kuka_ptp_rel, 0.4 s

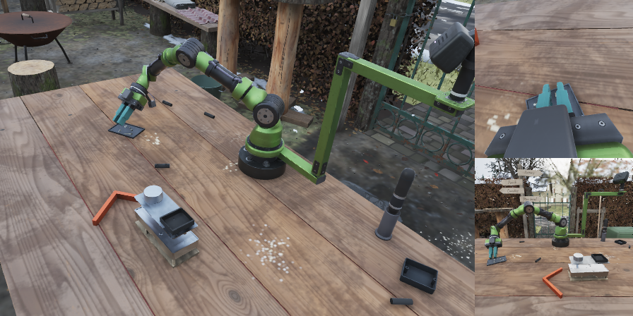R joints 57 60 -27 72 49 94 -155, 326 -458 48, 73 23 -64, 30 -95 0, 14. Camera 760 763 756, -53 -63 -56, -79 60 7

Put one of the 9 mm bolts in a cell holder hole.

PTP_REL {A1 0.19, A2 0.65, A3 0.33, A4 -0.13, A5 0.35, A6 -0.48, A7 -0.26}
